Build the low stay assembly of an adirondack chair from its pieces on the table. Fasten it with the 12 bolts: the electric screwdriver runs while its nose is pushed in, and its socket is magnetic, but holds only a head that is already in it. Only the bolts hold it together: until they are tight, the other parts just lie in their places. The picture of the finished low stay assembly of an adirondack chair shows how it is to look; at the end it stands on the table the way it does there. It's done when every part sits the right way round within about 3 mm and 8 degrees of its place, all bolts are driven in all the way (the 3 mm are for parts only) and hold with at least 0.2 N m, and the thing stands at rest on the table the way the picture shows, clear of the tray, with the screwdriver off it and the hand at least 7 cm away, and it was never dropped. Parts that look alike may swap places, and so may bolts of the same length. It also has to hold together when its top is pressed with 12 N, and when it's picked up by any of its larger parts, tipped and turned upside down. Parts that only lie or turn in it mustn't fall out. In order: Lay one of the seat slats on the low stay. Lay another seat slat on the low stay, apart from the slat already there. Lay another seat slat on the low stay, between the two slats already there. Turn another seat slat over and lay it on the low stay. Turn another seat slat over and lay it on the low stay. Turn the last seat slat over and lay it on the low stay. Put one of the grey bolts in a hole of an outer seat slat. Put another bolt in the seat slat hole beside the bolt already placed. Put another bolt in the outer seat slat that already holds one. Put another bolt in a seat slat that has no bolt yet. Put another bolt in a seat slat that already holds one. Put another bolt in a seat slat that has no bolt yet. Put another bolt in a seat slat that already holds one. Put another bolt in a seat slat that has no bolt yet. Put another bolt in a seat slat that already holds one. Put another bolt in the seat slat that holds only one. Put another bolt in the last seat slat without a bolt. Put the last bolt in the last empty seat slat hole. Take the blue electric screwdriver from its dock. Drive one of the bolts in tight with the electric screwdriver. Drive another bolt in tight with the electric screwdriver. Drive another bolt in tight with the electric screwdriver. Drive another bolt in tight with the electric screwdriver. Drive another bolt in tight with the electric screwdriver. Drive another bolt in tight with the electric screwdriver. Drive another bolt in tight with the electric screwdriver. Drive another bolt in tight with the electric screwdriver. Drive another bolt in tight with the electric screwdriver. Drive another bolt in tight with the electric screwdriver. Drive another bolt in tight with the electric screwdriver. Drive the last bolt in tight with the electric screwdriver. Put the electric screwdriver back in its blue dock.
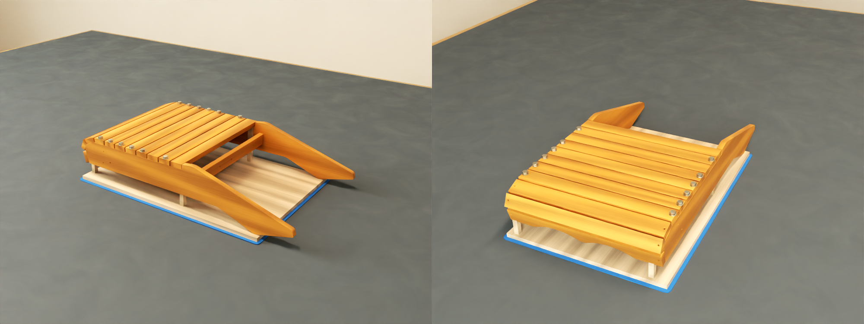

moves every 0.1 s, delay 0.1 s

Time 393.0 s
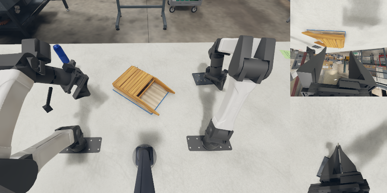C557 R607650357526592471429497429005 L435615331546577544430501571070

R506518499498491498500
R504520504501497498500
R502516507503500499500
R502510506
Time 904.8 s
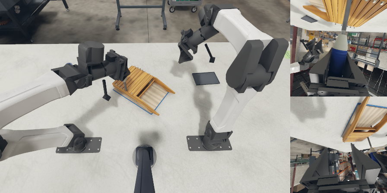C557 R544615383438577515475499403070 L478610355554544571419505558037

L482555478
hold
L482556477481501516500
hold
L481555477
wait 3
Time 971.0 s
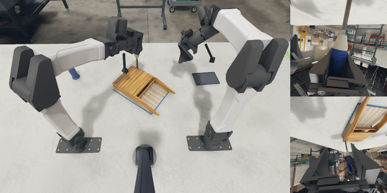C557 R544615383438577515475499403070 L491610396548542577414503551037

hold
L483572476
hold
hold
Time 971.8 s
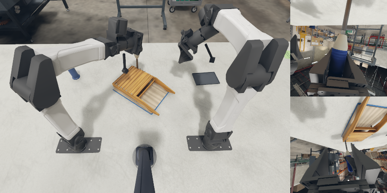C557 R544615383438577515475499403070 L491610396547542577414504551037

hold
hold
hold
hold
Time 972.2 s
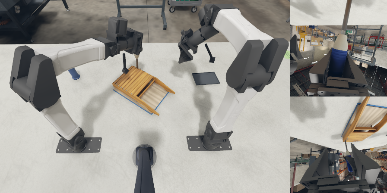C557 R544615383438577515475499403070 L491610396547542577414504551037

hold
hold
hold
hold
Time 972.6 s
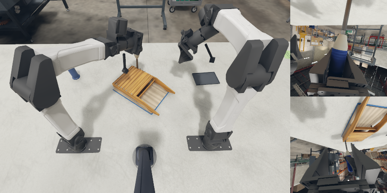C557 R544615383438577515475499403070 L491610396547542577414504551037

L489548482485501510500
L496511493497500502500
L500481500505500496500
L502458503511500492500
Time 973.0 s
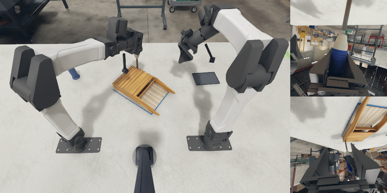C557 R544615383438577515475499403070 L491610396547542577414504551037

L503452505513500491500
L504453505513500491500
L504438506518500489500
L504414508524500485500
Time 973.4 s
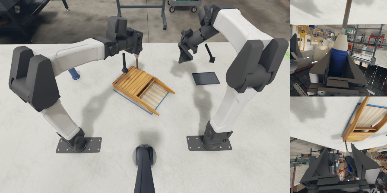C557 R544615383438577515475499403070 L491608396548540578414504550037

L504401508527500483500
L504396507528500483500
L504403505526500484500
L503417503522500487500
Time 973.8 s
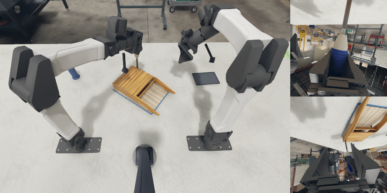C557 R544615383438577515475499403070 L491607396548539579414505550037

L502437503517500490500
L502461504511500494500
L503473506509500496500
hold
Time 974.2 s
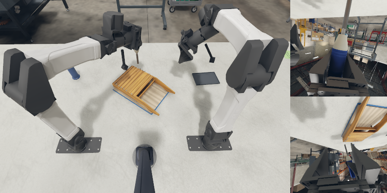C557 R544615383438577515475499403070 L491600396549533581414504551037

L503473506
hold
hold
hold
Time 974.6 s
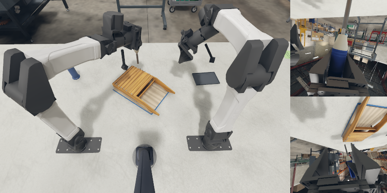C557 R544615383438577515475499403070 L491600396549533581414504551037

hold
hold
hold
hold
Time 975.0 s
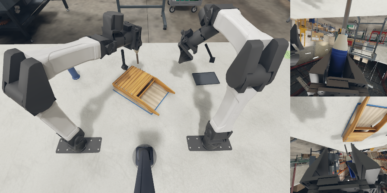C557 R544615383438577515475499403070 L491600396549533581414504551037

hold
hold
hold
hold
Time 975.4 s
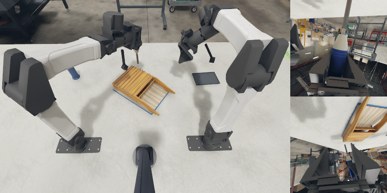C557 R544615383438577515475499403070 L491600396549533581414504551037

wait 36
L505474505508501495500
L512483501505502495500
L518490498502503495500
L520490497
L521490496502503495500
L520493496502504495500
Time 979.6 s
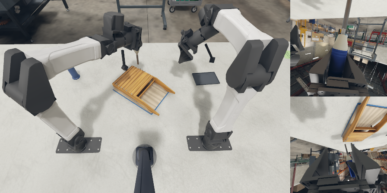C557 R544615383438577515475499403070 L493602395550535579415505552037

L515490497503503495500
L509475504507502494500
L506462509511500493500
L505459510512500493500
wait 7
L506465507509500493500
L505470505506499492500
L505468506507499492500
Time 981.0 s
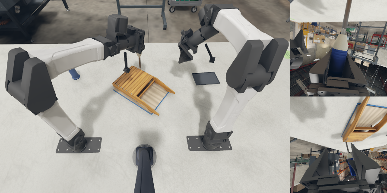C557 R544615383438577515475499403070 L495604393551537578415506553037

L506463507510500492500
L507461509512500492500
L507460509
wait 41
L507464510511500493500
L509473511510500494500
L509477512509500495500
L509478513
L509479513
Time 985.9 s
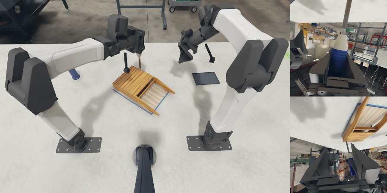C557 R544615383438577515475499403070 L495605393551538577415507553037

L509477513509500494500
L508474513509500494500
L508472512
L506479511508500496500
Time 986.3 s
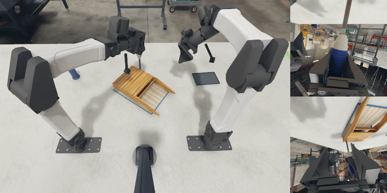C557 R544615383438577515475499403070 L495607393551539577415506553037

L501491509505499499500
L496506505501499504500
L492522501497499508500
L488537496492499512500
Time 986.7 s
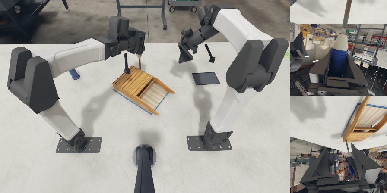C557 R544615383438577515475499403070 L495607393550539577415506552037

L484553491488498516500
L482563487484499518500
L481568485482499519500
L481569484481499518500
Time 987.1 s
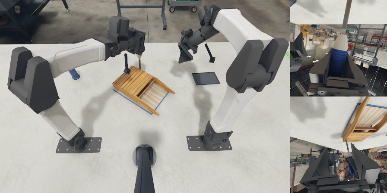C557 R544615383438577515475499403070 L495608393550540577415505553037

L481568483
L482567482481499517500
L483565480481500516500
L484566479480500515500
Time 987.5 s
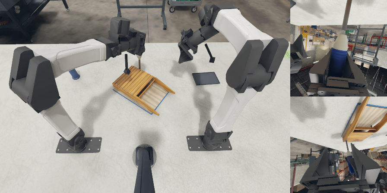C557 R544615383438577515475499403070 L495609394549542576415504553037

L484565479
L485565479480501514500
L486565478
hold
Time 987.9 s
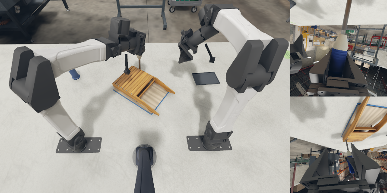C557 R544615383438577515475499403070 L495609393550542576415504553037

L485566478
hold
hold
hold
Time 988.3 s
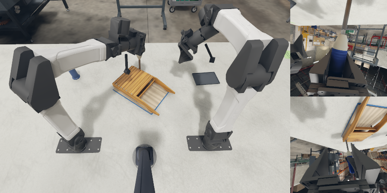C557 R544615383438577515475499403070 L495609393550542576415504553037

hold
hold
hold
hold
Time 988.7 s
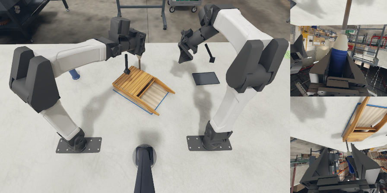C557 R544615383438577515475499403070 L495609393550542576415504553037

L484569477479501515500
L482572475478501516500
hold
L482572475
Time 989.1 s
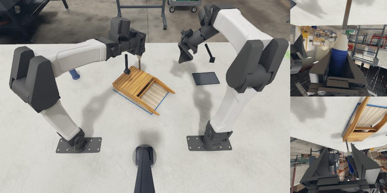C557 R544615383438577515475499403070 L495609393550542576416504553037

hold
hold
hold
hold
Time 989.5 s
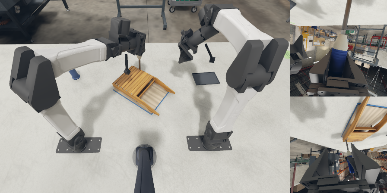C557 R544615383438577515475499403070 L495609393550542576416504553037

hold
hold
hold
hold
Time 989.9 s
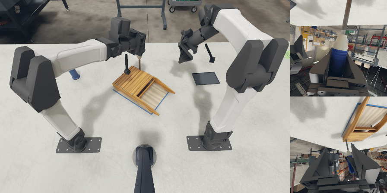C557 R544615383438577515475499403070 L495610394550542576416504553037

hold
hold
L482572475477500516500
L482574475
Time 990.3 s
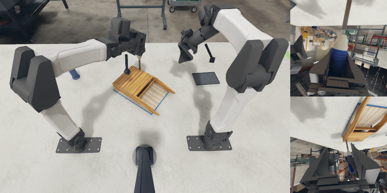C557 R544615383438577515475499403070 L495610394550542576416504553037

hold
L482574475
hold
hold
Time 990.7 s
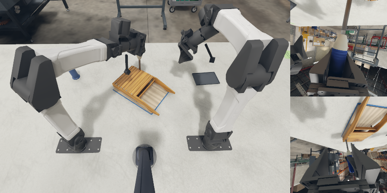C557 R544615383438577515475499403070 L495610394550542576416504553037

hold
hold
hold
hold
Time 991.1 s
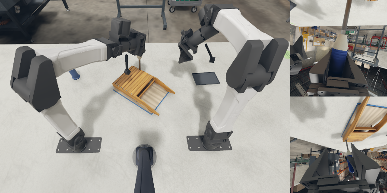C557 R544615383438577515475499403070 L495610394550542576416504553037

hold
hold
L483573474
hold
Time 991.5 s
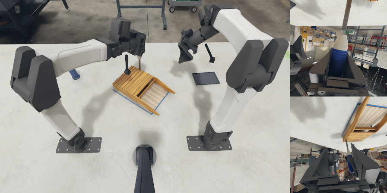C557 R544615383438577515475499403070 L495610394549542576415504553037

hold
L483573474477501516500
hold
hold
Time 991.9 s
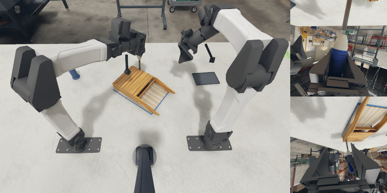C557 R544615383438577515475499403070 L495610394549542576415504553037

hold
L484566476479501515500
L491533486489501508500
L498496497500500500500
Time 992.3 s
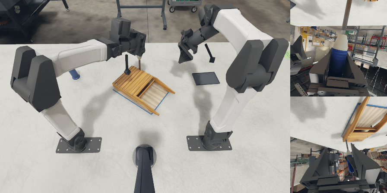C557 R544615383438577515475499403070 L495610394549542576415504553037

L501471501507500495500
L503453503512500491500
L504453504513500491500
L504450504514500491500
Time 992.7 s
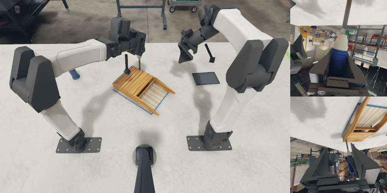C557 R544615383438577515475499403070 L495608394550541577415505553037

L505430507519500487500
L505409508525500483500
L504401508527500482500
L504399506
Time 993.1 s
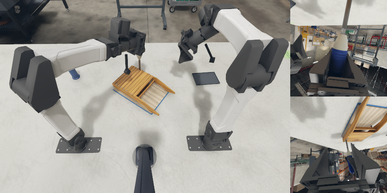C557 R544615383438577515475499403070 L495608394550540577415505552037

L503410504524500485500
L503425502520500488500
L502449503514501492500
L502470504509501495500
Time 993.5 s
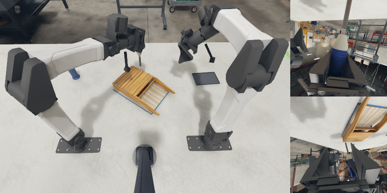C557 R544615383438577515475499403070 L495600394551533579415505553037

L502476506508500496500
L503476505
hold
L503475505508501496500
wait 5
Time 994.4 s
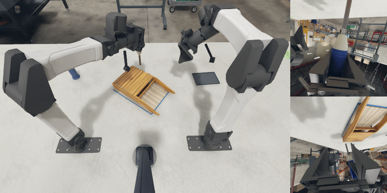C557 R544615383438577515475499403070 L494600393551534579415505553037

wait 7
L509483502506502496500
L517500495501505496500
L521507491499506496500
L522505492
L521498494501505496500
L517483500505503495500
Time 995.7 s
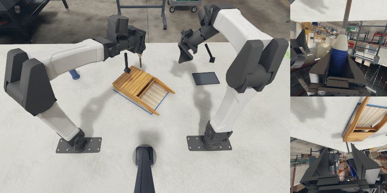C557 R544615383438577515475499403070 L497605391553538576417506555037

L511467506510501494500
L507456510513500492500
L506452511
L506452511514500491500
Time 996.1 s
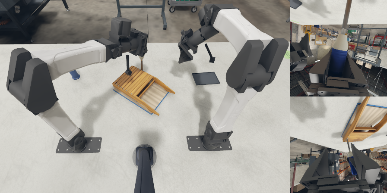C557 R544615383438577515475499403070 L498606390553539575417506556037

L506452510
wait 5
L507450509
L507438507516499487500
L507429506517499484500
L507438506515499487500
L506451508513500490500
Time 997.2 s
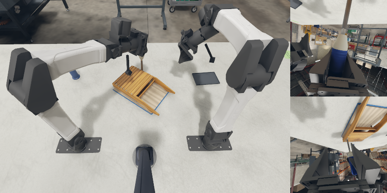C557 R544615383438577515475499403070 L498606390554538575417507555037

L506455508513500491500
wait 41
L506457508512500492500
L508465510511500493500
L509472511510500494500
L509473511
hold
L508473512
L508471512
L507465511511500493500
L505464509
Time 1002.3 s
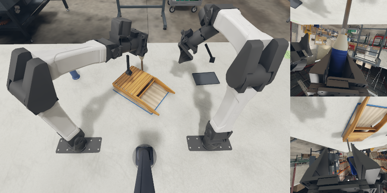C557 R544615383438577515475499403070 L498606390553539575417507555037

L503480508507500497500
L500498506503499501500
L496515502499499506500
L491531498494499510500
L486546494490499514500
L482558490486499517500
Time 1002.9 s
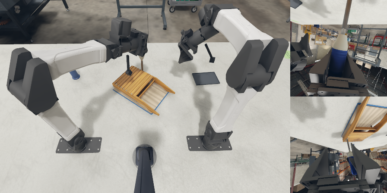C557 R544615383438577515475499403070 L498607390553539575417506556037

L481564487484499518500
L480567485482499518500
L481566484482500518500
L482565483
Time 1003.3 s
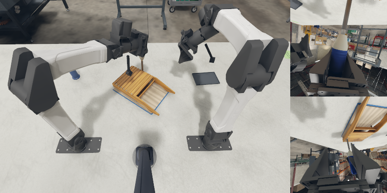C557 R544615383438577515475499403070 L498608391553540575417505556037

L483565482
L484565481481500516500
L484565481481500515500
L485565480
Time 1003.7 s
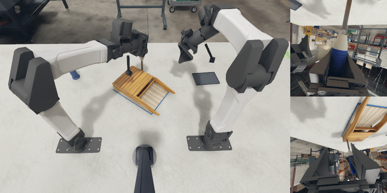C557 R544615383438577515475499403070 L498609391553541575417504556037

hold
L485565480481501515500
hold
hold
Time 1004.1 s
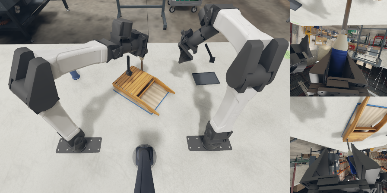C557 R544615383438577515475499403070 L498609391553541574417505556037

hold
hold
hold
hold
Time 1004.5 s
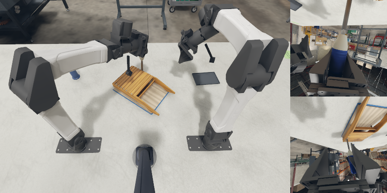C557 R544615383438577515475499403070 L498609391553541574417505556037

hold
hold
L484566479480500515500
L482569478479500516500
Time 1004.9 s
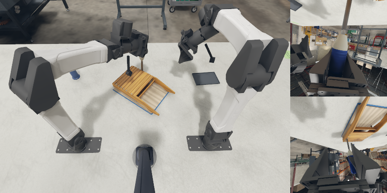C557 R544615383438577515475499403070 L498609391553541574417505556037

L481571477
hold
hold
hold
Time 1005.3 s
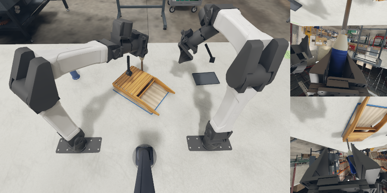C557 R544615383438577515475499403070 L498609391553541574417504556037

hold
hold
hold
hold
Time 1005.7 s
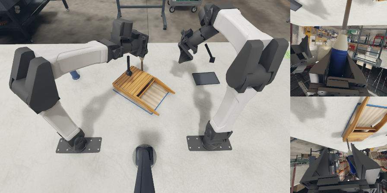C557 R544615383438577515475499403070 L498609391553541574417504556037

hold
hold
L481569477479500516500
hold
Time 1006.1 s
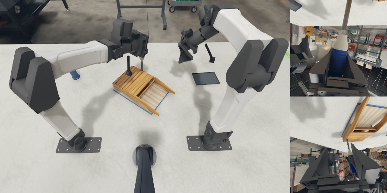C557 R544615383438577515475499403070 L498609391553541574417504556037

hold
hold
L481570477
L482571477
